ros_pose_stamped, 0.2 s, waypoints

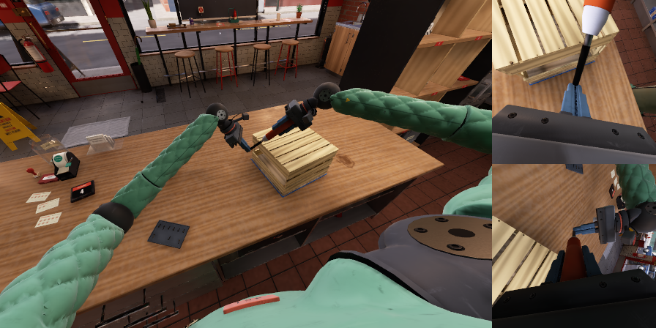R 648 -375 1094, 30 64 -71, 30 64 71, 31. L 701 -262 985, -25 -52 -82, -90 43 0, 2. Base. Head -21 46. Camera 138 -37 1522, 64 -25 -73, -36 -93 0
right_pose: {position: {x: 0.6482, y: -0.3752, z: 1.0941}, orientation: {x: 0.202, y: 0.901, z: 0.374, w: 0.082}}
right_gripper: {position: 0.0308}
left_pose: {position: {x: 0.7006, y: -0.2620, z: 0.9846}, orientation: {x: 0.509, y: -0.806, z: 0.162, w: 0.257}}
left_gripper: {position: 0.0017}
base: {forward: 0.0000, left: 0.0000, turn_left: 0.000}
head: {pan: -0.371, tilt: 0.802}

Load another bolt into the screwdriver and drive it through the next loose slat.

right_pose: {position: {x: 0.6482, y: -0.3752, z: 1.0936}, orientation: {x: 0.202, y: 0.903, z: 0.370, w: 0.081}}
right_gripper: {position: 0.0207}
left_pose: {position: {x: 0.7002, y: -0.2623, z: 0.9840}, orientation: {x: 0.508, y: -0.806, z: 0.164, w: 0.256}}
left_gripper: {position: 0.0167}
base: {forward: 0.0001, left: 0.0001, turn_left: 0.001}
